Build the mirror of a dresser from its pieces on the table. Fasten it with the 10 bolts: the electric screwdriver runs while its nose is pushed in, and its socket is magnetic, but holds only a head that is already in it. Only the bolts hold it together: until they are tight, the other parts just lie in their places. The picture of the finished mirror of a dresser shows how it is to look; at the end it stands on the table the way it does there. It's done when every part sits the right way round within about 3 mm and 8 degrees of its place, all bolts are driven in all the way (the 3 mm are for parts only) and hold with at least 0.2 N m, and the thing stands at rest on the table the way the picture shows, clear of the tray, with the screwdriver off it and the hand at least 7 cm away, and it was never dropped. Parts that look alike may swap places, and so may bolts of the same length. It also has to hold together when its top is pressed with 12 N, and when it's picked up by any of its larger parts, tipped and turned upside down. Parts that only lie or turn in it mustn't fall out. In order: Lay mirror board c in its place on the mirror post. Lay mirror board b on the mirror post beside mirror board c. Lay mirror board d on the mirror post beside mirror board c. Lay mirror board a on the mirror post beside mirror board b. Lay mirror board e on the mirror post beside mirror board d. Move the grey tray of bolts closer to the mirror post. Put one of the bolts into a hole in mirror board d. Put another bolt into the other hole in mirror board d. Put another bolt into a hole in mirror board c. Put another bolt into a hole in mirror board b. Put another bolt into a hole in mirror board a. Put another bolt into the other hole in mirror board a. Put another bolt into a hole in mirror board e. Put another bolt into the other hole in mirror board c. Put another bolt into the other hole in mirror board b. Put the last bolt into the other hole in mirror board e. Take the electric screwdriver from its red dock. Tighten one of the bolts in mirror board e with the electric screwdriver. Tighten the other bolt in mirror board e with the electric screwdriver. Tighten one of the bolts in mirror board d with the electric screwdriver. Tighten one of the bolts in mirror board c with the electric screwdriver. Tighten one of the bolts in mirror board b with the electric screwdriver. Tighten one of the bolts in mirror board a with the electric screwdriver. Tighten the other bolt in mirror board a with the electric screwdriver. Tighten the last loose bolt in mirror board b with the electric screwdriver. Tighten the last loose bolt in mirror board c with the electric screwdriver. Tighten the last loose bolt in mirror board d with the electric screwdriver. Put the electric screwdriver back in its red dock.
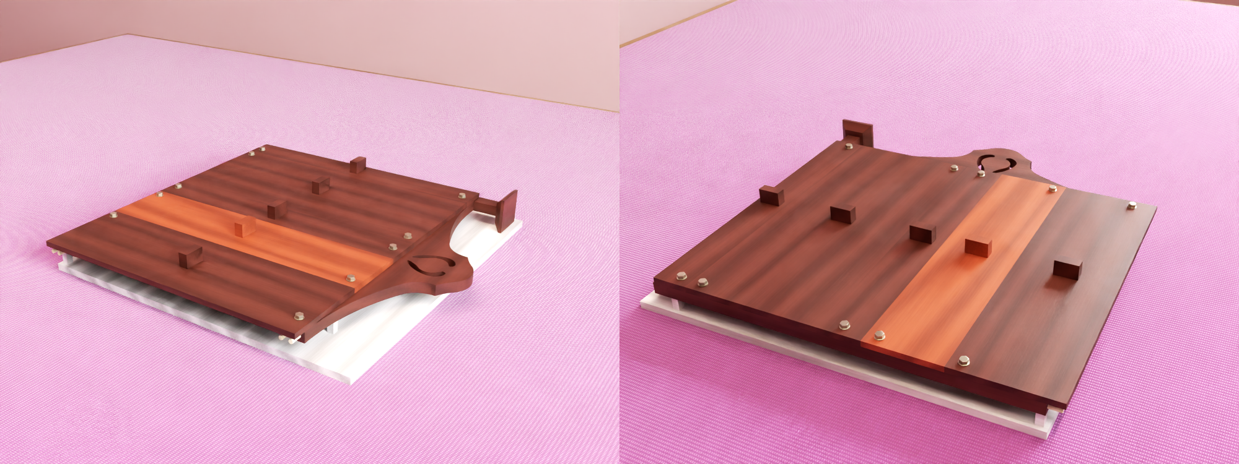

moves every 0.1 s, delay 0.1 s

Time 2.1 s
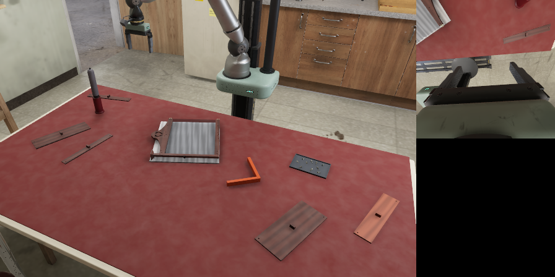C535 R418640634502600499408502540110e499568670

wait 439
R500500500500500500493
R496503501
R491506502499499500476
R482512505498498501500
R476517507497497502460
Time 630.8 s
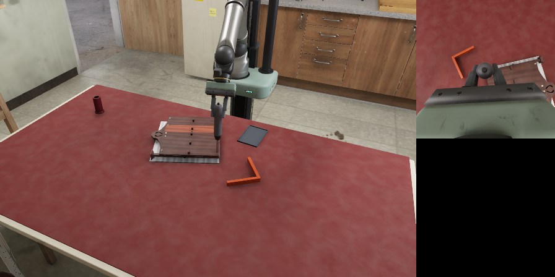C535 R509661512490581442401500517031e533577628

hold
hold
hold
hold
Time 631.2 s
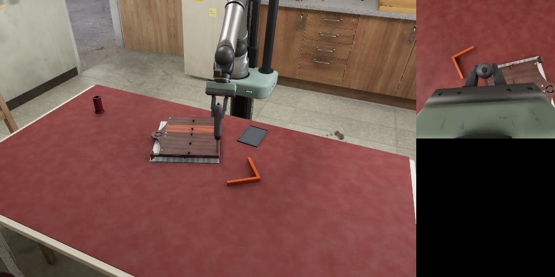C535 R509661512490581442401500517031e533577628

R500505500
hold
R500505500
hold
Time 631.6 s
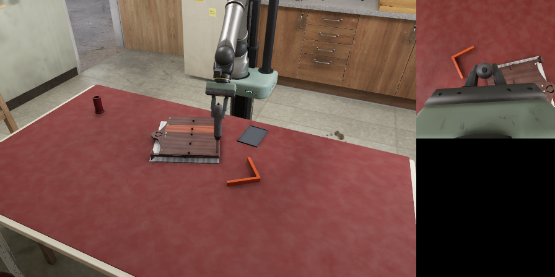C535 R509661512490581442401500517031e533577627

R499505500
hold
R500505500
hold
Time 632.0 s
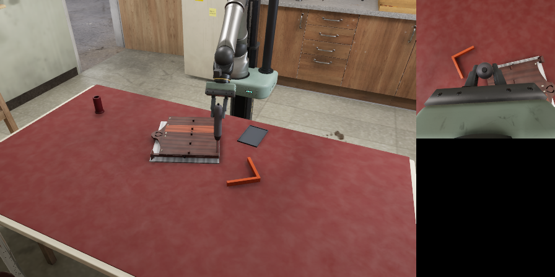C535 R509661512490581442401500517031e532577627

R500505501
hold
R500505500
hold
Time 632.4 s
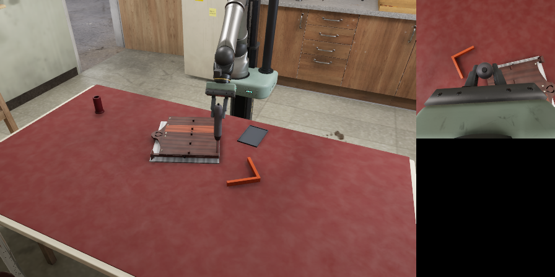C535 R509661513490581442401500517031e533577628

hold
R500505500
hold
R500505500
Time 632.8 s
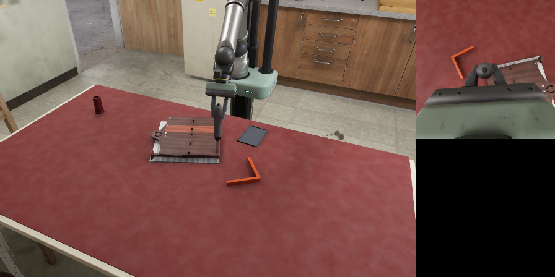C535 R509662512490581442401500517031e533577627

hold
hold
hold
hold
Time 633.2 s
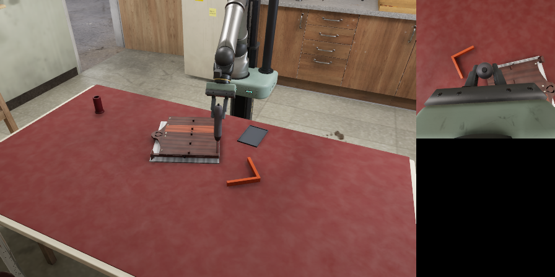C535 R509662512490581442401500517031e533577627

hold
hold
hold
hold
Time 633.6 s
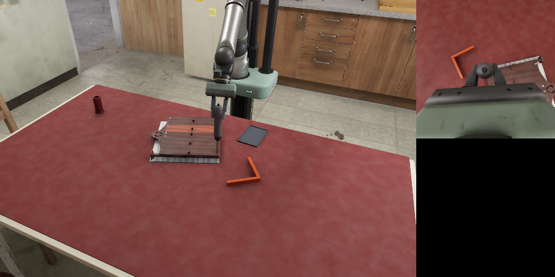C535 R510662512490581442401500517031e532577627

R500503500500499500500
R501500500500496500500
R501497500501495500500
R501495500501496500500
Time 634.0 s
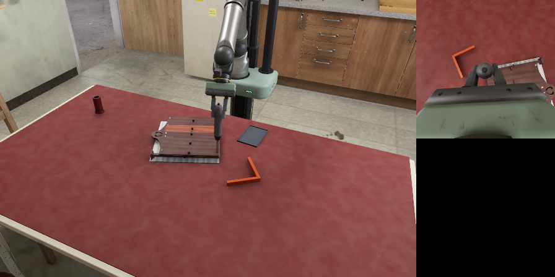C535 R510661512492581442401500513031e532577628

R500494501
R500494501
hold
hold
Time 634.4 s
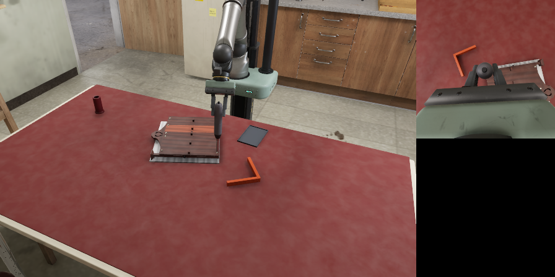C535 R510660513494581442401500511031e530577629

hold
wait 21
R500496501
R500492501
R496491500
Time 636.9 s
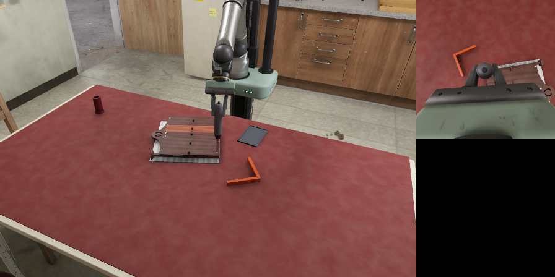C535 R510659513494581442401500511031e530577629

R491493500500501500500
R482492500499503500500
R472490500499505500500
R461489501500507500500
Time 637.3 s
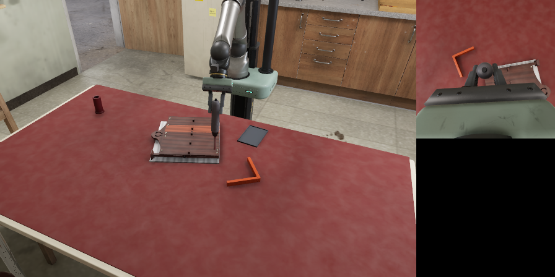C535 R506656513492581442401500513031e529576629

R454490503500508500500
R451492503499508500500
R450494503499509500500
R451497502500509500500
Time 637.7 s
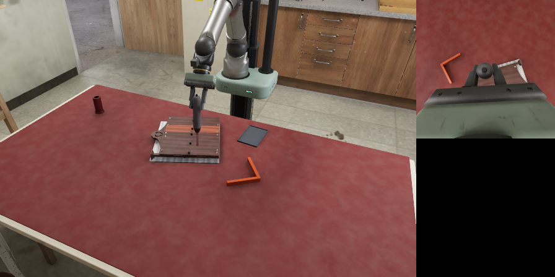C535 R486652513486581443403500524031e523578629

R452499502500509500500
R451502501500509500500
R454506501500508500500
R461509500499506501500
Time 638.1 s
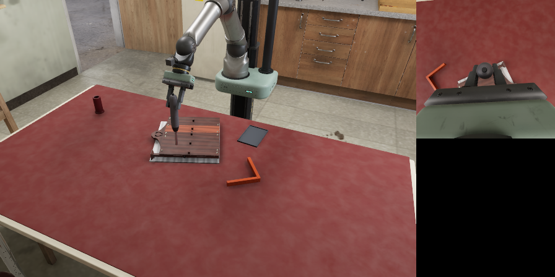C535 R464652514479581446407500537031e516583625

R472511501499505501500
R484509501500503500500
R492507501
R498503501500501500500
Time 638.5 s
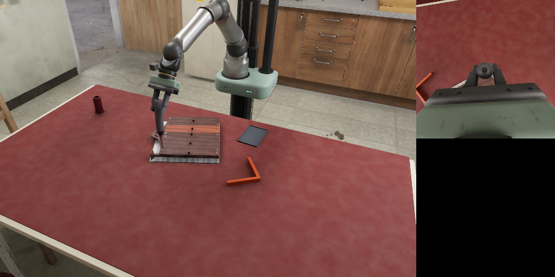C535 R451657514474581448410500544031e510588621

hold
hold
hold
R500499500
hold
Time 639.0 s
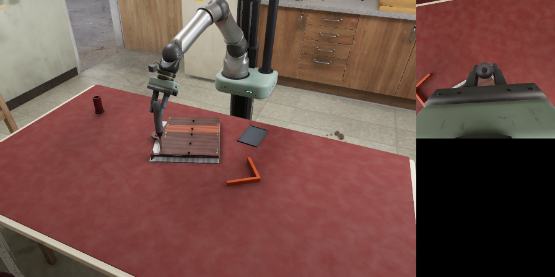C535 R450658514474581448411500545031e510589621

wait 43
R501501501
R501502502
R501502501
R500502501
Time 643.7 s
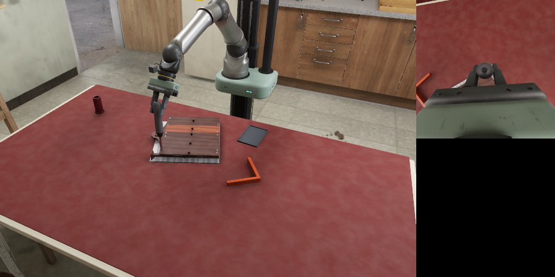C535 R450659515474581448411500545031e510589621

R500502500
R499501500
R499502500
R499504501
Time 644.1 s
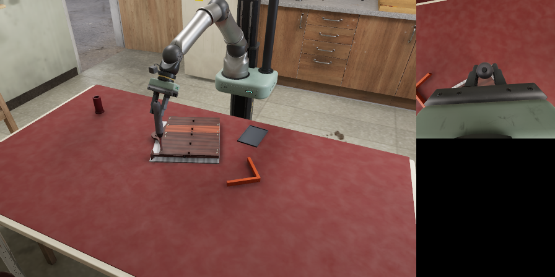C535 R450659515474581448411500545031e510589621

R500505500
R500506500
R500506500
hold
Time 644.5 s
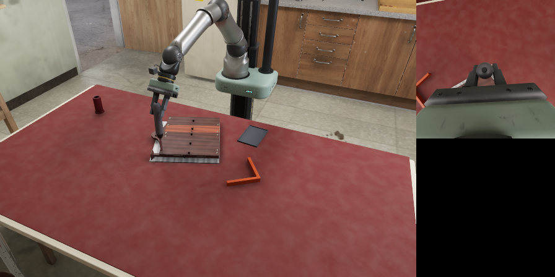C535 R450660515474581448411500545031e510589621

R500505500
hold
hold
hold
